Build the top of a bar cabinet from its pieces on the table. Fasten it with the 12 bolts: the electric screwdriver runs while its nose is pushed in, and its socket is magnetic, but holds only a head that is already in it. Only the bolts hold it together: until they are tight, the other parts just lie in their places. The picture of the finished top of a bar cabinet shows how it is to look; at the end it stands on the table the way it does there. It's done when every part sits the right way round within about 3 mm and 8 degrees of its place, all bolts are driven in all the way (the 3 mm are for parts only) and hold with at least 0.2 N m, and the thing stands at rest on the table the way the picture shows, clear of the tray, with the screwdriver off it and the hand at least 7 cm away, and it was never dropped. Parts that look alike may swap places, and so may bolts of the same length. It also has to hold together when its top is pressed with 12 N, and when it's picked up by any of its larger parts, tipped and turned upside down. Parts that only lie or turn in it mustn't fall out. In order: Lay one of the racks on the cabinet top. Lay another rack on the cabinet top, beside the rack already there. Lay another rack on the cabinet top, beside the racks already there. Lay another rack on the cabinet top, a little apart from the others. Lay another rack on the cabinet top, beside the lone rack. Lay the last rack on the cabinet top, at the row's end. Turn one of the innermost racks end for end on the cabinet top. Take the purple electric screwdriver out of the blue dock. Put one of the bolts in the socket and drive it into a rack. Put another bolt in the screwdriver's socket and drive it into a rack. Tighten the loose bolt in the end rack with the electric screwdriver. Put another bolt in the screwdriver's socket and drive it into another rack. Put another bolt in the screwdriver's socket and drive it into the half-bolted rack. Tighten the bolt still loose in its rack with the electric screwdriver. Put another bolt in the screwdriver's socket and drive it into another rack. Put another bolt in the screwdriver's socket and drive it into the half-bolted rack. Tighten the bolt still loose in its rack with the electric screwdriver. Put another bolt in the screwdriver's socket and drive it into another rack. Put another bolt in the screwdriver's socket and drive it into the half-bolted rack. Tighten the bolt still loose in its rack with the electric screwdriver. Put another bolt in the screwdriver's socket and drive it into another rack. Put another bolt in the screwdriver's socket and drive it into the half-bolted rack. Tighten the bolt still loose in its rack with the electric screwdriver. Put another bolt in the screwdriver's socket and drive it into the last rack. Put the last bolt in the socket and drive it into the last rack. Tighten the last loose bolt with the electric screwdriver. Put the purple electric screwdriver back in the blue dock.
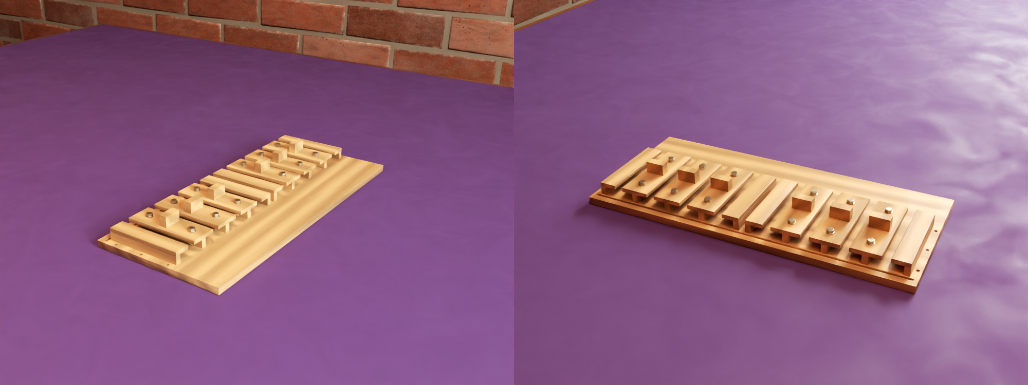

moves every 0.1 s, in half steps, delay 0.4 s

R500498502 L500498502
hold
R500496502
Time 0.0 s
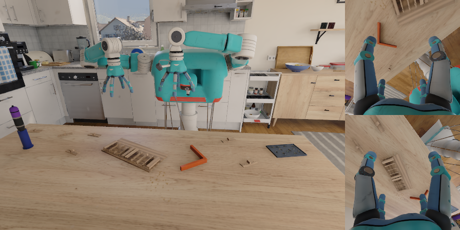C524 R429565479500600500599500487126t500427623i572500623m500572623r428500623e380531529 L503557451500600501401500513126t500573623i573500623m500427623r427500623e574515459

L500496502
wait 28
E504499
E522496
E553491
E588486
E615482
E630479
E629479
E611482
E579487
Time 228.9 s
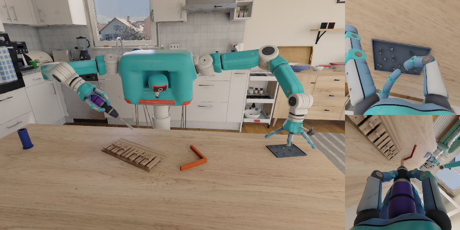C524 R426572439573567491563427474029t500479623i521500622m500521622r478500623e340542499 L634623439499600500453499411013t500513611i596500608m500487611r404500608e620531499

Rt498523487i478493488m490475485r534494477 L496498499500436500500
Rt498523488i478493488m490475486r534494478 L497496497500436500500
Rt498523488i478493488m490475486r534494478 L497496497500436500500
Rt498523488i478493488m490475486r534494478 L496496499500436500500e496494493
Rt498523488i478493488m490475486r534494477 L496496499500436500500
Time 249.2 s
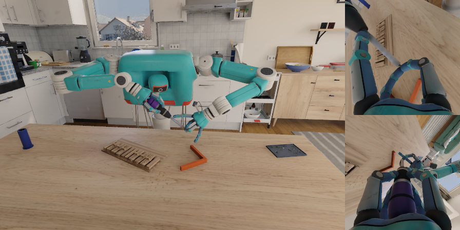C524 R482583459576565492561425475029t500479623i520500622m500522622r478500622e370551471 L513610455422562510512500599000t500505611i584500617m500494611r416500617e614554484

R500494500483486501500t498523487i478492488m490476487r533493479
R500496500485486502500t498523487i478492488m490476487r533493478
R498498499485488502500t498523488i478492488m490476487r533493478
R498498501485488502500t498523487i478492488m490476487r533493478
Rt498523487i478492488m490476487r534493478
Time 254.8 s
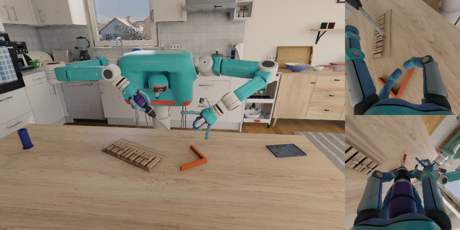C524 R463579457564576493572437472029t500480623i520500622m500522622r478500622e359540477 L525606454425566509502488599009t500511611i595500609m500489611r405500610e618546491

R435492487503500532500t498522488i478493488m490473485r533494478 L582510497533452474500
R437496488503498532500t498523487i478493488m490473485r533494478 L582512497533452474500
R439496486504500530500t498523487i478493488m490473485r534494478 L582510497530450476500
R441498487504500530500t498523487i478493488m490473485r534494478 L584510498528448477500
R441502489504500530500t498523487i478493488m490473485r534494478 L584510498526448476500
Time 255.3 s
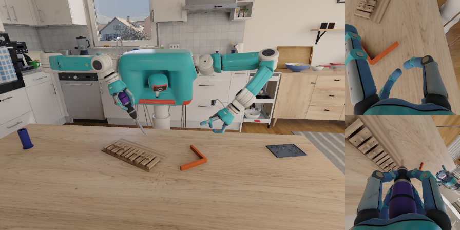C524 R445577453540591496587461470029t500480623i520500622m500522623r478500622e355529481 L547609453438578508459459581009t500511611i597500608m500489611r405500610e620533498

R445504490502500528500t498523487i478493488m490473485r534494478 L584510498524448476500
R455510491501500523500t498523487i478493488m490473485r534494478 L582508497522446475500
R470518495501500517500t498523487i478494488m490473485r534494478 L584508498521444477500
R486522498502500509500t498523487i478494488m490473485r534495478 L584510498519444477500
R496516501t498523487i478494488m490473485r534495478 L584510498515442477500
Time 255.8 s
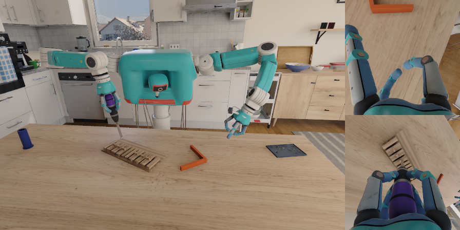C524 R427578450513599500595488470029t500480623i520500622m500522623r478500622e356524482 L570614452454589506419456539009t500511611i596500609m500489611r405500610e621526503

R499508502t498523487i478494488m490473484r534495477 L584510498513442477500
R501502502t498523487i478494488m490473484r534495477 L584510498511442476500
Rt498523487i478494488m490473484r534495478 L583510495509442478500
Rt498523487i478494488m490473484r534495478 L580510497506440479500
Rt498523487i478494488m490473484r534495478 L580510498506440479500
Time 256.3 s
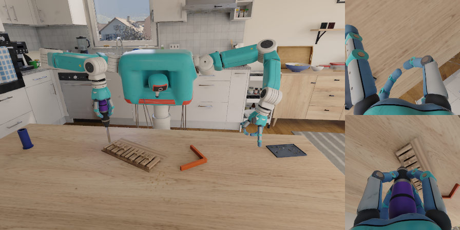C524 R420584448500600502595501470029t500480623i520500622m500522623r478500622e356525481 L593617450472596504405472485009t500511611i596500609m500489611r405500610e621523506

Rt498523487i478494488m490473484r534495477 L578510498504444480500
Rt498523487i478494488m490473484r534495477 L570508498501450482500
Rt498523487i478494488m490473484r534495478 L551504498498464487500
Rt498523487i478494488m490473484r534495478 L529502500498480493500
Rt498523487i478494488m490472484r534495478 L512498501499492496500
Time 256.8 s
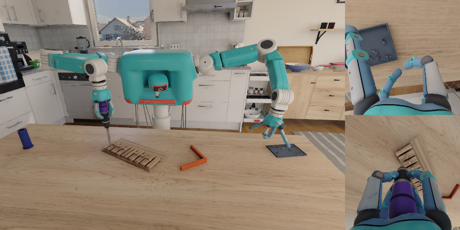C524 R420585448500600502595500470029t500480623i520500622m500522623r478500622e356526481 L616621449490599501424493435009t500511611i596500609m500489611r405500610e621524507

Rt498523487i478494488m490472484r534495478 L504498501501498498500
Rt498523487i478494488m490472484r534495478
Rt498523487i478494488m490472484r534495478
Rt498523487i478494488m490472484r534495478
Rt498523487i478494488m490472484r534495478
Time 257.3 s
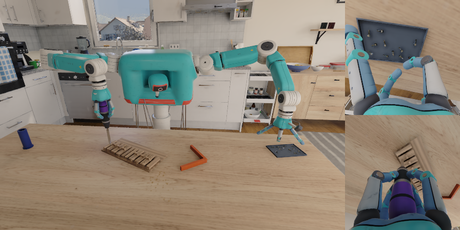C524 R420585448500600502595500470029t500480623i520500622m500522623r478500622e356526481 L628623449500600500446500416009t500511611i596500609m500489611r405500610e621525506

Rt498523487i478494488m490472484r534495478
Rt498523487i478494488m490472484r534495478 L499496502
Rt498523487i478494488m490472484r534495478
Rt498523487i478494488m490472484r534495478
Rt498523487i478494488m490472484r534495478
Rt498523487i478494488m490472484r534495478
Rt498523487i478494488m490472484r534495478
Rt498523487i478494488m490472484r534495478
Rt498523487i478494488m490472484r534495478
Rt498523487i478494488m490472483r534495478
Rt498523487i478495488m490472483r534495478
Rt498523487i478495488m490472483r534495478
Rt498523487i478495488m490472483r534495478
Rt498523487i478495488m490472483r534495478
Rt498523487i478495488m490472483r534495478
Rt498523487i478495488m490472483r534495478
Rt498523487i478495488m490472483r534496478
Rt498523487i478495488m490472483r534496478
Rt498523487i478495488m491472483r534496478
Rt498523487i478495488m491472483r534496478
Rt498523487i478495488m491472483r534496478
Rt498523487i478495488m491471483r534496478
Rt498523487i478495488m491471483r534496478
Rt498523487i478495488m491471483r534496478
Rt498523487i478495488m491471483r534496478
Rt498523487i478495488m491471483r534496478
Rt498523487i478495488m491471483r534496478
Rt498523487i478495488m491471483r534496478
Rt498523487i478495488m491471483r534496478
Rt498523487i478495488m491471483r534496478
Rt498523487i478495488m491471483r534496478
Rt498523487i478495488m491471482r534496478
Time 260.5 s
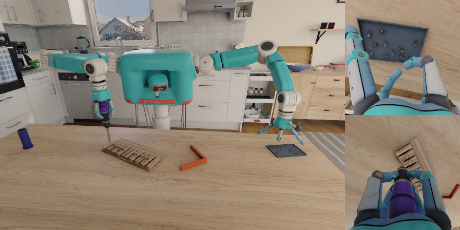C524 R420585448500600502595500470029t500480623i520500622m500522623r478500622e356526481 L628623449500600500446500416009t500511611i596500609m500489611r405500610e621525506

Rt498523487i478495488m491471482r534496478
Rt498523487i478495488m491471482r534496478
Rt498523487i478495488m491471482r534496478
Rt498523487i478495488m491471482r534496478
Rt498523487i478495488m491471482r534496478
Rt498523487i478495488m491471482r534496478
Rt498523487i478496488m491471482r534496478
Rt498523487i478496488m491471482r534496478
Rt498523487i478496488m491471482r534496478
Rt498523487i478496488m491471482r534496478
Rt498523487i478496488m491471482r534496478
Rt498523487i478496488m491471482r534496478
Rt498523487i478496488m491471482r534496478
R499498502t498523487i478496488m491471482r534496478
R499504502t498523487i478496488m491471482r534496478
R499506502t498523487i478496488m491471482r534496478
R499506502t498523487i478496488m491471482r534496478e502498501
R499506502t498523487i478496488m491471482r534496478
R499502502t498523487i478496488m491471482r534497478
R500500500t498522487i478496488m491470482r534497478
R499502502t498523487i478496488m491470482r534497478
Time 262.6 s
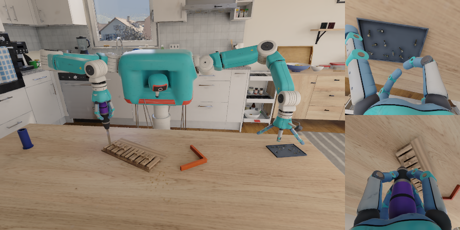C524 R420586448500600502595501470029t500480623i520500622m500522622r478500622e356527481 L628623449500600500446500416009t500511611i596500609m500489611r405500610e621525506

R499502502t498523487i478496488m491470482r533497478
Rt498523487i478496488m491470482r533497478
R501496502t498522488i478496488m491470482r533497478
Rt498522488i478496488m491470482r534497478
Rt498522487i478496488m491470482r534497478
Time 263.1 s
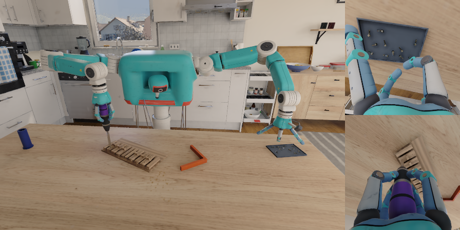C524 R419589448500600502595500470029t500480623i520500622m500522622r478500622e356527481 L628623449500600500446500416009t500511611i596500609m500489611r405500610e621525506

Rt498523487i478496488m491470482r533497478
R499496502t498523487i478496488m491470481r533497478
Rt498522488i478496488m491470482r533497479
Rt498522488i478496488m491470482r533497478
Rt498522487i478496488m491470481r534497478
Rt498523487i478496488m491470481r534497478
Rt498523487i478496488m491470481r533497478
Rt498522488i478496488m491470482r533497479
Rt498522488i478496488m491470482r533497479
Rt498522487i478497488m491470481r533497478
Rt498523487i478497488m491470481r534497478
Rt498523487i478497488m491470481r533497478
Rt498522487i478497487m491470481r533497478
Rt498522488i478497488m491470482r533497479
Rt498522487i478497488m491470481r533497478
R499494502t498522487i478497488m491470481r533497478
R499492502t498522487i478497488m491470481r533497478
R499490502t498523487i478497488m491470481r533497478
R500490500t498522488i478497488m491470481r533497478
Rt498522488i478497488m491470481r533497478
R500494500t498522488i478497488m491470481r533497478
R500496500t498522487i478497488m491470481r533497478
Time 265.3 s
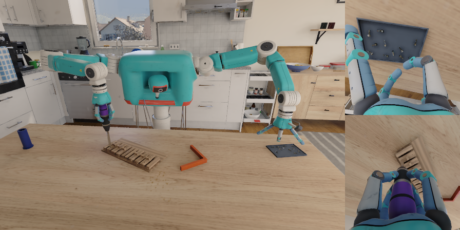C524 R419589448500600502595501470029t500480623i520500622m500522622r478500622e356527481 L628623449500600500446500416009t500511611i596500609m500489611r405500610e621525506

R500498500t498522487i478497488m491470481r533497478
R500500500t498522487i478497488m491470481r533497478
R500500500t498522488i478497488m491470481r533497478
R499500502t498522488i478497488m491470481r533497478
R499496502t498521488i478497488m491470481r533497478
Rt498521489i478497488m491470481r533497479
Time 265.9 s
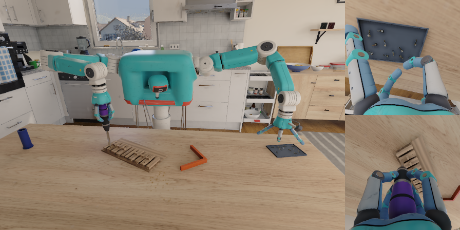C524 R419589448500600502595500470029t500480623i520500622m500522622r478500622e356527481 L628623449500600500446500416009t500511611i596500609m500489611r405500610e621525506

Rt498522488i478497488m491470481r533498479
Rt498522488i478497488m491470481r533498479
Rt498522488i478497488m491470481r533498479
Rt498522488i478497488m491470481r533498479
Rt498522488i478497488m491469481r533498479
Rt498522488i478497488m491469481r533498479
Rt498522488i478497488m491469481r533498479
Rt498522488i478497488m491469481r533498479
Rt498522488i478497488m491469481r533498479
Rt498522488i478497488m491469481r533498479
Rt498522488i478497488m491469481r533498479
Rt498522488i478497488m491469481r533498479
Rt498522488i478498488m491469481r533498479
Rt498522488i478498488m491469481r533498479
Rt498522488i478498488m491469481r533498479
Rt498522488i478498488m491469481r533498479
R501494502t498522488i478498488m491469480r533498478
R501492502t498522488i478498488m491469480r533498478
R501490502t498522488i478498488m491469481r533498479
Rt498522488i478498488m491469481r533498479
R501492502t498522487i478498488m491469480r533498478
R501496502t498522487i478498488m491469480r533498478
R501498502t498522487i478498488m491469480r533498478
R499500502t498522488i478498488m491469480r533498479
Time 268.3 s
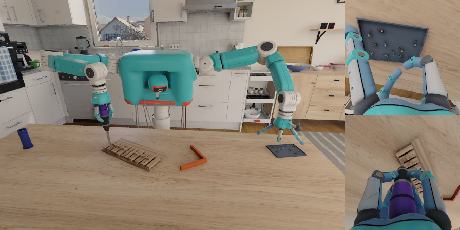C524 R419589448500600502595500470029t500480623i520500622m500522622r478500622e356527481 L628623449500600500446500416009t500511611i596500609m500489611r405500610e621525506

R500498500t498522488i478498488m491469480r533498479
R499496502t498522488i478498488m491469480r533498479
Rt498522488i478498488m491469480r533498478
Rt498522488i478498488m491469480r533498479
Rt498522488i478498488m491469480r533498479
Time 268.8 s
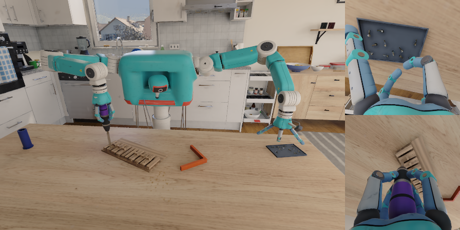C524 R419589448500600501595500470029t500480623i520500622m500522622r478500622e356527481 L628623449500600500446500416009t500511611i596500609m500489611r405500610e621525506

Rt498522488i478498488m491469480r533498479
Rt498522488i478498488m491469480r533498479
Rt498522488i478498488m491469480r533498479
Rt498522488i478498488m491469480r533498479
Rt498522488i478498488m491469480r533498479
Rt498522488i478498488m491469480r533498479
Rt498522488i478498488m491469480r533499479
Rt498522488i478498488m491469480r533499479
Rt498522488i478498488m491469480r533499479
Rt498522488i478498488m491469480r533499479
Rt498522488i478498488m491469480r533499479
Rt498522488i478498488m491469480r533499479
Rt498522488i478498488m491469480r533499479
Rt498522488i478499488m491469480r533499479
Rt498522488i478499488m491469480r533499479
Rt498522488i478499488m491469480r533499479
Rt498522488i478499488m491468480r533499479
Rt498522488i478499488m491468480r533499479
R500494500t498522488i478499488m491468480r533499479
R500492500t498522488i478499488m491468480r533499479
R500490500t498522488i478499488m491468480r533499479
Rt498522488i478499488m491468480r533499479
Rt498522488i478499488m491468480r533499479
Rt498522488i478499488m491468480r533499479
R499498502t498522488i478499488m491468479r533499478
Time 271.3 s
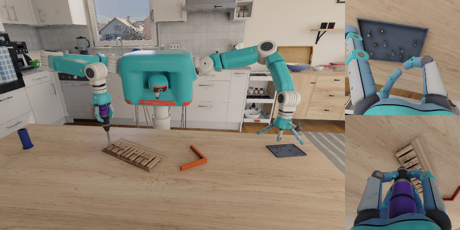C524 R419589448500600502595500470029t500480623i520500622m500522622r478500622e356527481 L628623449500600500446500416009t500511611i596500609m500489611r405500610e621525506

R499500502t498522488i478499488m491468479r533499478
R500500500t498522488i478499488m491468479r533499479
R500500500t498522488i478499488m491468479r533499479
R499496502t498522488i478499488m491468479r533499478
R499494502t498521488i478499488m491468479r533499478
Rt498522488i478499488m491468479r533499479
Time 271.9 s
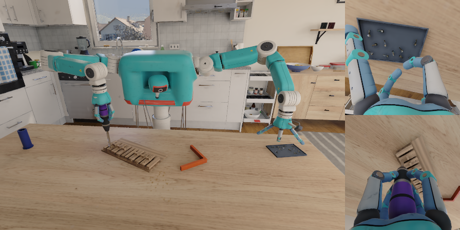C524 R419589448500600502595500470029t500480623i520500622m500522622r478500622e356528481 L628623449500600500446500416009t500511611i596500609m500489611r405500610e621525506

Rt498522488i478499488m491468479r533499479
Rt498522488i478499488m491468479r533499478
Rt498522488i478499488m491468479r533499478
Rt498522488i478499488m491468479r533499478
Rt498522488i478499488m491468479r533499479
Rt498522488i478499488m491468479r533499479
Rt498522488i478499488m491468479
Rt498522488i478499488m491468479r533499478
Rt498522488i478499488m491468479
Rt498522488i478499488m491468479
Rt498522488i478499488m491468479
Rt498522488m491468479
Rt498522488m491468479
Rt498522488m491468479
Rt498522488m491468479
Rt498522488m491468479
Rt498522488m491468479
Rt498522488m491468479
Rt498522488m491468479
R502492501t498522488m491468479
R502490501t498522488m491468479
Rt498522488m491468479r533500479
Rt498521488m491468479
R499496502t498521488m491468479
R499498502t498521488m491468478
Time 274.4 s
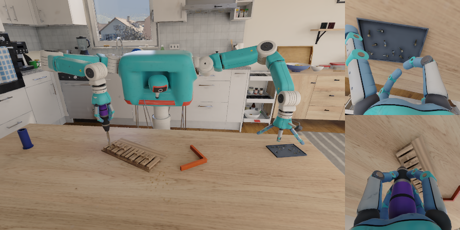C524 R419589448500600502595500470029t500480623i520500622m500522622r478500622e356528481 L628623449500600500446500416009t500511611i596500609m500489611r405500610e621525506

R499500502t498521488m491468478
R499500502t498521488m491468478
R500500500t498521488m491468479
R500500500t498521488m491468479
Rt498521488m491468479
R501498502t498521488m491468479
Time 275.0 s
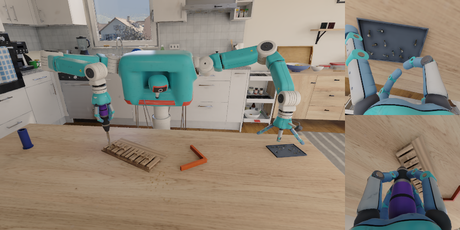C524 R419589448500600502595500470029t500480623i520500622m500522622r478500622e356528481 L628623449500600500446500416009t500511611i596500609m500489611r405500610e621525506

R501498502t498521488m491468479
R501500502t498521488m491468479
R499496502t498521488m491468479
Rt498521488m491468479
Rt498521488m491468479
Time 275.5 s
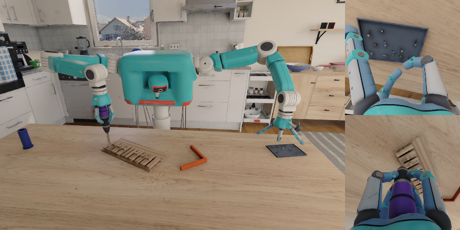C524 R419590448500600501595500470029t500480623i520500622m500522622r478500622e356528481 L628623449500600500446500416009t500511611i596500609m500489611r405500610e621525506

Rt498521488m491468479
Rt498521488m491468479
Rt498521488m491468479
Rt498521488m491468479
Rt498521488m491468479
Rt498521489m491468479
Rt498521489m491468479
Rt498521489m491468479
Rt498521488m491468479
Rt498521488m491468479
Rt498521488m491468479
Rt498521488m491468479
Rt498521489m491468479
Rt498521489m491468479
Rt498521489m491468479
Rt498521488m491468479
Rt498521488m491468479
R501494502t498521488m491468479
R501492502t498521489i478501488m491468479
R501490502t498521489i478501488m491468479
Rt498521489i478501488m491468479
Rt498521489i478501488m491468479
Rt498521489i478501488m491468479r533501479
Rt498521489i478501488m491468479r533501479
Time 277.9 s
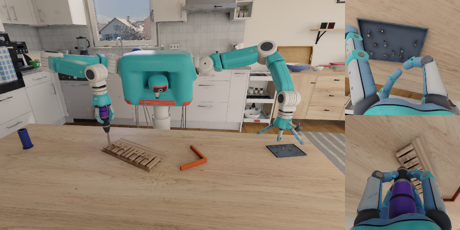C524 R419590448500600502595501470029t500480623i520500622m500522622r478500622e356528481 L628623449500600500446500416009t500511611i596500609m500489611r405500610e621525506

R500496500t498521489i478501488m491468479r533501479
R500500500t498521489i478501488m491468479r533501479
Rt498521489i478501488m491468479r533501479
R501498502t498521489i478501488m491468479r533501479
R501498502t498521488i478501488m491468479
R499496502t498521489i478501488m491468479r533501479
Rt498521488i478501488m491468479r533501479
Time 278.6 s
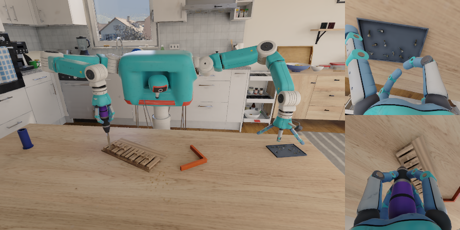C524 R419591448500600502595500470029t500480623i520500622m500522622r478500622e356529481 L628623449500600500446500416009t500511611i596500609m500489611r405500610e621525506

Rt498521489i478501488m491468479r533501479
Rt498521489i478501488m491468479r533501479
Rt498521489i478501488m491468479r533501479
Rt498521489i478501488m491468479r533501479
Rt498521489i478501488m491468479r533501479
Rt498521489i478501488m491468479r533501479
Rt498521489i478501488m491468479r533501479
Rt498521489i478501488m491468479r533501479
Rt498521489i478501488m491468479r533501479
Rt498521489i478501488m491468479r533501479
Rt498521489i478501488m491468479r533501479
Rt498521489i478501488m491468479r533501479
Rt498521489i478501488m491468479r533501479
Rt498521489i478501488m491468479r533501479
Rt498521489i478501488m491468479r533501479
Rt498521489i478501488m491468479r533501479
Rt498521489i478501488m491468479r533501479
Rt498521489i478501488m491468479r533501479
Rt498521489i478501488m491468479r533501479 L499502502
Rt498521489i478501488m491468479r533501479 L499508502500502500500
Rt498521489i478501488m491468479r533501479 L499518502500506500500
Rt498521489i478501488m491468479r533501479 L499526504500508500500
Rt498521489i478501488m491468479r533501479 L499530504500508500500
R501496502t498521489i478501488m491468479r533501479 L499530504500508500500
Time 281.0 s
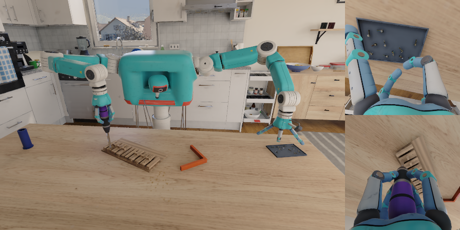C524 R419591448500600501595500470029t500480623i520500622m500522622r478500622e356529481 L628624449500600500446500416009t500511611i596500609m500489611r405500610e621526506

Rt498521489i478502488m491468479r533501479 L499526502500506500500
Rt498521489i478502488m491468479r533501479 L501518502
Rt498521489i478502488m491468479r533501479 L500510500
Rt498521489i478502488m491468479r533501479 L497506497
Rt498521489i478502488m491468479r533501479 L497502495
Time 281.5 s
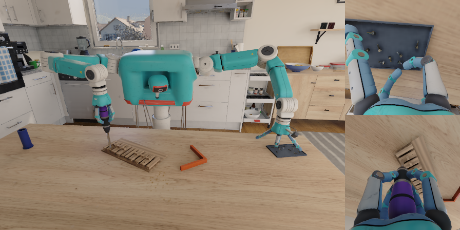C524 R419591448500600501595500470029t500480623i520500622m500522622r478500622e356529481 L627632449500600500440500420009t500511611i596500609m500489611r405500610e622530504

Rt498521489i478502488m491468479r533501479 L495502494
Rt498521489i478502488m491468479r533501479 L497502497
Rt498521489i478502488m491468479r533501479 L499504498
Rt498521489i478502488m491468479r533501479 Lm500499501
Rt498521489i478502488m491468479r533502479 Lm500499502
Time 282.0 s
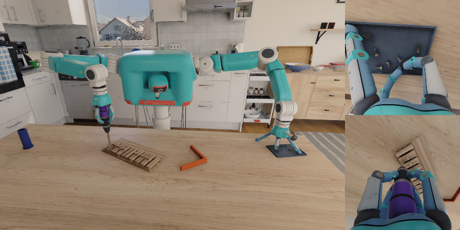C524 R419591448500600501595500470029t500480623i520500622m500522622r478500622e356529481 L627634448500600500439500420009t500511611i596500609m500489610r405500610e622533503

Rt498521489i478502488m491468479r533502479
Rt498521489i478502488m491468479r533502479
Rt498521489i478502488m491468479r533502479 Lt500501501m500499502
Rt498521489i478502488m491468479r533502479
Rt498521489i478502488m491468479r533502479
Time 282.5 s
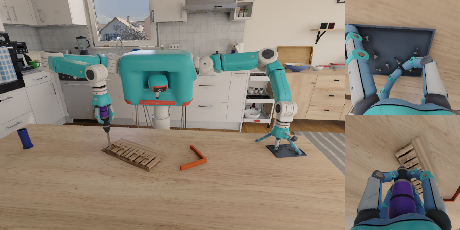C524 R419591448500600501595500470029t500480623i520500622m500522622r478500622e356529481 L627635448500600500440500420008t500511611i596500609m500489610r405500610e622534503

Rt498521489i478502488m491468479r533502479 L501504502
R502498501t498521489i478502488m491468479r533502479 Lt500496501m500504501
R502500501t498521489i478502488m491468479r533502479 L499506502t500495500
R502504501t498521489i478502488m491468479r533502479 L499506502m500505500
R500506500t498521488i478502488m491468479r533502479 Lt500495500m500505500
Rt498521488i478502488m491468479r532502479 Lm500505500
R500504500t498521488i478502488m491468479r532502479 Lt500499499m500502498r499500499
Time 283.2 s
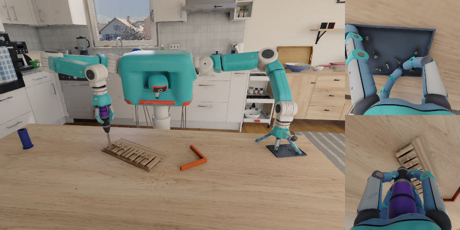C524 R419591448500600501595500470029t500480623i520500622m500522622r478500622e356529481 L627635448500600500440500420007t500510611i596500609m500490611r405500610e622534503

Rt498521489i478502488m491468479r533502479 Lt500498497i498500501m500505496r501500500
Rt498520489i478502488m491468479r533502479 Li496500503r502500502
Rt498520489i478502488m491468479r532502479 Lt500497498i496500504r503500502
Rt498520489i478502488m491468479r532502479 Lt500496498i495500504m500506497r502500502
Rt498520489i478502488m491468479r532502479 Lt500495497i495500504r503500502
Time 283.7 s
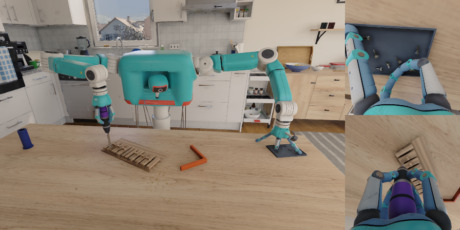C524 R419591448500600501595500470029t500480623i520500622m500522622r478500622e356529481 L627634448501600500440501420000t500505611i596500609m500493611r405500610e622534503

Rt498520489i478502488m491468479r532502479 Li495500504m500507496r505500504
Rt498520489i478502488m491468479r532502479 L498502501t500495496i495500504m500508495
Rt498520489i478502488m491468479r532502479 L498498501i495500504r506500504
Rt498520489i478502488m491468479r532502479 L499494502r504500503
Rt498520489i478502488m491468479r532502479 L499490502i495500504
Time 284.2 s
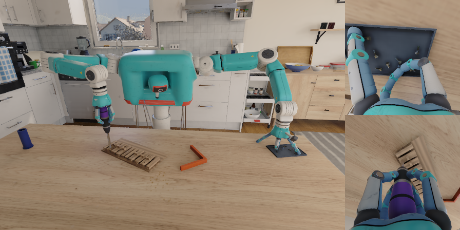C524 R419591448500600501595500470029t500480623i520500622m500522622r478500622e356529481 L627635448501600500440501420000t500505611i592500612m500494610r409500613e622534503

Rt498520489i478502488m491468479r533502479 L499486502i495500504r503500502
Rt498520489i478502488m491468479r533502479 L499486502r502500501
Rt498520489i478502488m491468479r532502479 L500488500
Rt498520489i478502488m491468479r532502479 Lr501500501
Rt498520489i478502488m491468479r532502479 Lr503500502
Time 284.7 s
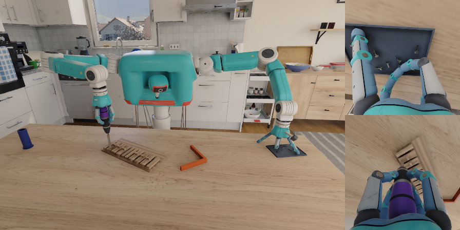C524 R419591448500600501595500470029t500480623i520500622m500522622r478500622e356529481 L627634448500600500439500420000t500505610i589500615m500494611r414500617e622533503

Rt498520489i478502488m491468479r533502479
Rt498520489i478502488m491468479r533502479 Lr501500500
Rt498520489i478503488m491468479r532502479
Rt498520489i478503488m491468479r532502479 Lr500500499
Rt498520489i478503488m491468479r532502479 Lr503500501
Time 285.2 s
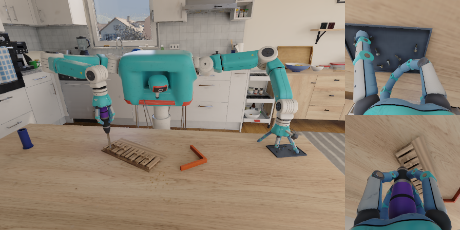C524 R420591448500600501595500470029t500480623i520500622m500522622r478500622e356529481 L627632448500600500440500420000t500505611i585500617m500494611r416500618e622532504

Rt498520489i478503488m491468479r532502479 Lr505500502
Rt498520489i478503488m491468479r532502479 Lr506500503
Rt498520489i478503488m491468479r532502479
Rt498520489i478503488m491468479r532502479 Lt500495496
Rt498520489i478503488m491468479r532502479
Rt498520489i478503488m491468479r532502479
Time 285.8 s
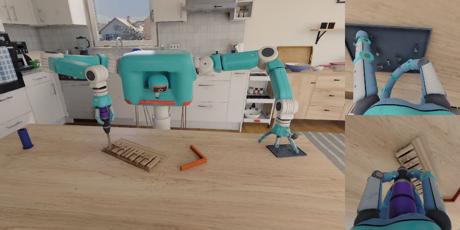C524 R420591448500600501595500470029t500480623i520500622m500522622r478500622e356529481 L627632448500600500440500420000t500505611i585500617m500494611r421500620e622532504

Rt498520489i478503488m491468479r532502479
Rt498520489i478503488m491468479r532502479
Rt498520489i478503488m491468479r532502479
Rt498520489i478503488m491468479r532502479
Rt498520489i478503488m491468479r532502479
Rt498520489i478503488m491468479r532503479
Rt498520489i478503488m491468479r532503479
Rt498520489i478503488m491468479r532503479
Rt498520489i478503488m491468479r532503479
Rt498520489i478503488m491468479r532503479
Rt498520489i478503488m491468479r532503479
Rt498520489i478503488m491468479r532503479
Rt498520489i478503488m491468479r532503479
Rt498520489i478503488m491468479r532503479
Rt498520489i478503488m491468479r532503479
Rt498520489i478503488m491468479r532503479
Rt498520489i478503488m491468479r532503479 Lm500507495
Rt498520489i478503488m491468479r532503479 Lt500496497m500506496
Rt498520489i478503488m491468479r532503479 Lm500505497
Rt498520489i478503488m491468479r532503479 Lt500497498r499500499
Rt498520489i478503488m491468479r532503479 Li501500499m500504498r497500499
Rt498520489i478503488m491468479r532503479 Lr496500498
Rt498520489i478503488m491468479r532503479 Lr496500498
Rt498520489i478503488m491468479r532503479 Li499500500r496500498
Rt498520489i478503488m491468479r532503479
Rt498520489i478503488m491468479r532503479 Lt500498498m500503498r497500498
